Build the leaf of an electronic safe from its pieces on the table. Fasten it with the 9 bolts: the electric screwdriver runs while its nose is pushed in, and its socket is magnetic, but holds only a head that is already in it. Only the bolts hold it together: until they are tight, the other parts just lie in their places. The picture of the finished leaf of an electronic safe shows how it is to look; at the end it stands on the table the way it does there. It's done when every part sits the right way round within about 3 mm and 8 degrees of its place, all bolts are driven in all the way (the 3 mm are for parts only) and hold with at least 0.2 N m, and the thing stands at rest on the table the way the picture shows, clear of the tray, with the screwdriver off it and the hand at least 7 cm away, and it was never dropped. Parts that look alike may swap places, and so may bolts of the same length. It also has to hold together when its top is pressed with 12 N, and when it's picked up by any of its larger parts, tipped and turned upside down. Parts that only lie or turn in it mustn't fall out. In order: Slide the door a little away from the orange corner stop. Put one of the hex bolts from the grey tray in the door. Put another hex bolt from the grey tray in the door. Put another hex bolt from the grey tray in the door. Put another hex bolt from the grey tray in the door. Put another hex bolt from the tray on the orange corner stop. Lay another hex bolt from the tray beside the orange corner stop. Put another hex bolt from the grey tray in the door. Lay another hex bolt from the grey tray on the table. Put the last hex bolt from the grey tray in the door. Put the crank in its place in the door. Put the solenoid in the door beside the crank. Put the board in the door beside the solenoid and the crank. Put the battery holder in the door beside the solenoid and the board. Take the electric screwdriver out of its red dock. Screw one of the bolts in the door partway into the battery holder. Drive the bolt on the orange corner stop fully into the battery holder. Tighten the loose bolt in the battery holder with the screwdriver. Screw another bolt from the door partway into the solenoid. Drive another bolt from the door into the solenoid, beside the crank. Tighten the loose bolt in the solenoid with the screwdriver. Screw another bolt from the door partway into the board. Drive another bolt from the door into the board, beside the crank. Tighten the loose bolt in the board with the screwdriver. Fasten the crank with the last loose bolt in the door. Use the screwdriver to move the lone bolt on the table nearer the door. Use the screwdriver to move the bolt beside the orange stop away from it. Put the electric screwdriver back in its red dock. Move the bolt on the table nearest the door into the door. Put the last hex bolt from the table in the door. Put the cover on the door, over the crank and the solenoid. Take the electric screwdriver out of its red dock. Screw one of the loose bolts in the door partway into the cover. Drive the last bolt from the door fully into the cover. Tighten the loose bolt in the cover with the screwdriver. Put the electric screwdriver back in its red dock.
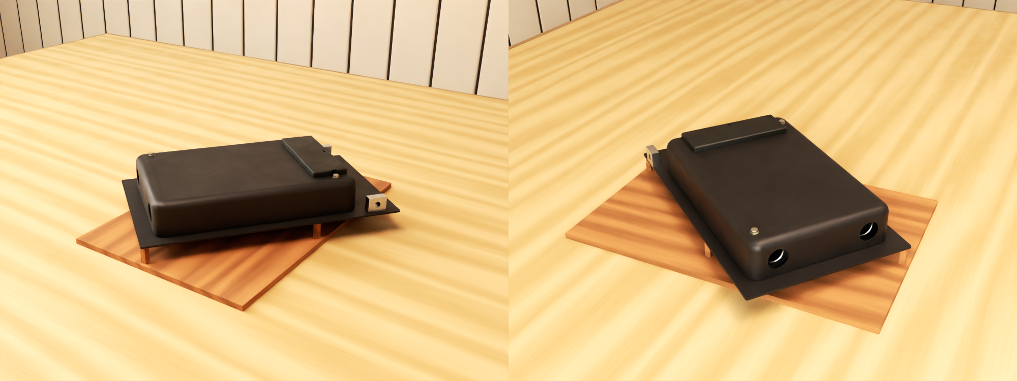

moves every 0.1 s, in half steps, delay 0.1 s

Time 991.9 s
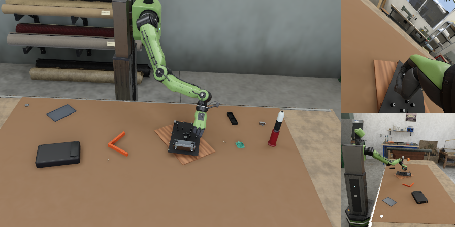C537 R551787580491600497487496401000t518541605i519550607m507545562r490543556e497733650

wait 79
R510490512500496500500t501503499i501496498m500500501r500500501
R523476530498492499500t500499500i500502499m500498504r500498505
R536462549496488498500t500494501i499508500m500499506r500500507
R540452563496484498500t500493501i499509500m500498508r500498508
R542444572498482499500i499507501m499500507r500499505
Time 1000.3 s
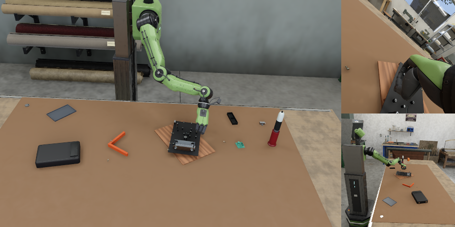C537 R555782585492600495492494400000t518539605i519554607m507543566r490542560e495734651

R540442581498482499500m499501505r500499503
R530442587497482496500m500500502
R521446591497482496500m500500501
R512452584499484497500m500500501
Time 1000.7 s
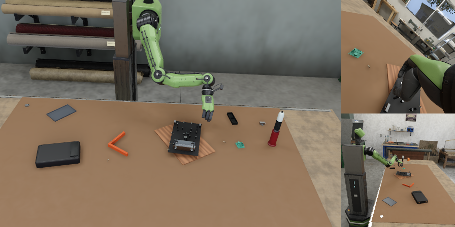C537 R563771601494600492505492400003t518534606i518561608m506543573r490541565e493737652

R504458576500486500500
R503472553500490500500
R503486526
hold
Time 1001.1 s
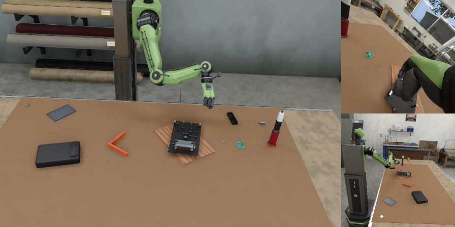C537 R564762616497599490515491402003t518534606i518561608m506543574r490541566e490740654

hold
hold
R500500500
R501500503500498500500 B500500506
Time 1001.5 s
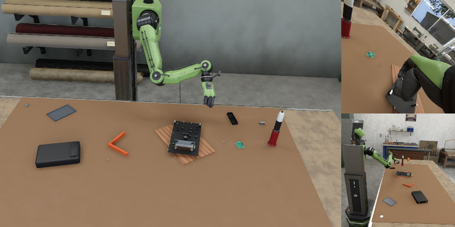C537 R564761617497599490515491402003t518534606i518561608m506543574r490541566e491740654

R513500511503494499500 B500500520
R529498526505490498500 B500500535
R539496534506488497500 B500500538
R523498524 B500500527
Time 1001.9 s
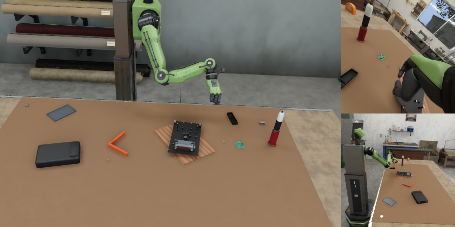C537 R576761628499600493526493404003t518534606i518561608m506543574r490541566e498741657

R494500494498502499500
R471502470494510501500
R469502466494512501500
R481502478496508502500
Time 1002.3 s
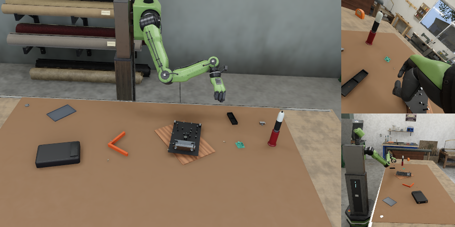C537 R579761630499600491527492404003t518534606i518561608m506543574r490541566e502741660

R491502492
hold
hold
hold
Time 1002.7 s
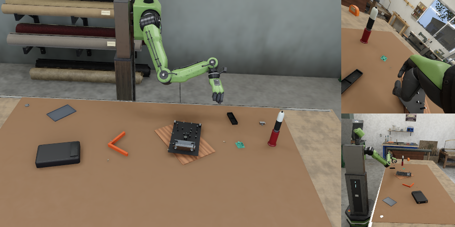C537 R577762628498599490525491404003t518534606i518561608m506543574r490541566e500740658

hold
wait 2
B502500500
B509500500
B519500500
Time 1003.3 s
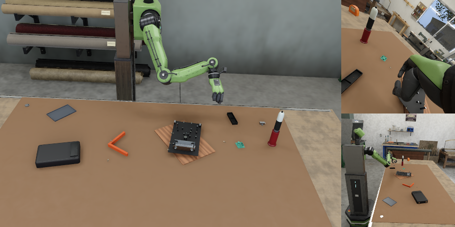C537 R577762628498599490525491404003t518534606i518561608m506543574r490541566e501740658

B531500500
B542500500
B551500500
B558500499
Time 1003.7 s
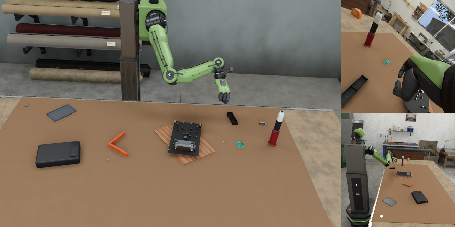C537 R588761628498599490525491404003t518534606i518561608m506543574r490541566e512740658

B564500499
B568500499
B570500500
B571500500
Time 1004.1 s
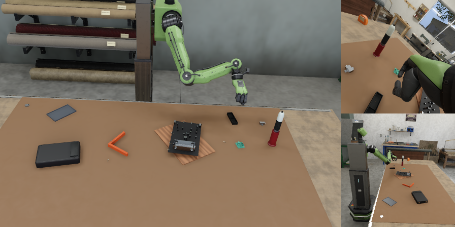C537 R618762628498599490525491404003t518534606i518561608m506543574r490541566e545740658

B570500500
B566500500
B560500500
B553500500
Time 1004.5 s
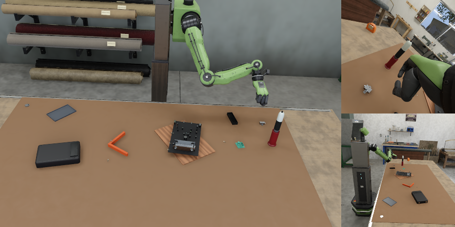C537 R643762628497599490525491404003t518534606i518561608m506543574r490541566e566740658

B544500500
B535500500
B524500500
B513500500
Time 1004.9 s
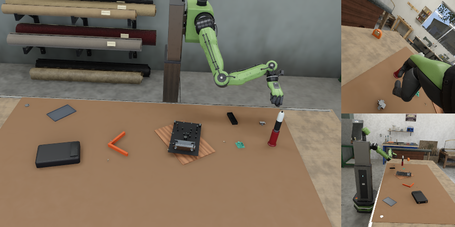C537 R662762628497599490525491404003t518534606i518561608m506543574r490541566e585740657

R494498499 B504500496
R486498492498504499500 B500500485
R476500478494508501500 B499500470
R465504465493514503500 B499500455
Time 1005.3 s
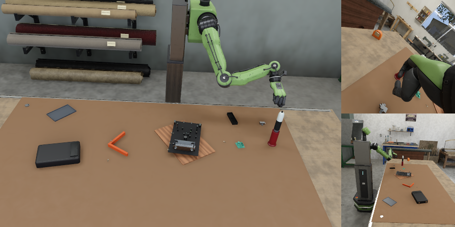C537 R663762625497599489522490403003t518534606i518561608m506543574r490541566e587740656

R458508460493516505500 B500500442
R454506462493516505500 B500500432
R458504471494514504500 B500500426
R467502480495512502500 B500500424
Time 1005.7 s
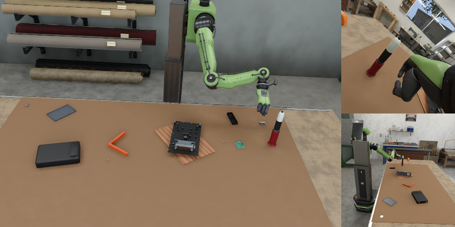C537 R632763602491599486497486401003t518534606i518561608m506543574r490541566e565737648

R478502490 B500500424
R490500497498502501500 B500500427
R502500502500498500500 B500500433
R515496507502496498500 B500500444
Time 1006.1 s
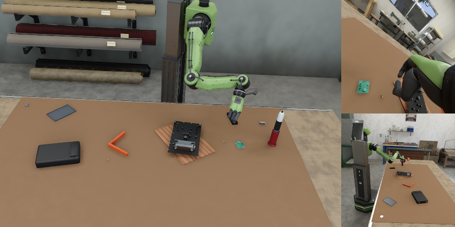C537 R591763585485598487471483406003t518534606i518561608m506543574r490541566e538736645

R531496510504492497500 B500500456
R545494514505488494500 B500500470
R553494515504484492500 B500500486
R559492516504482492500
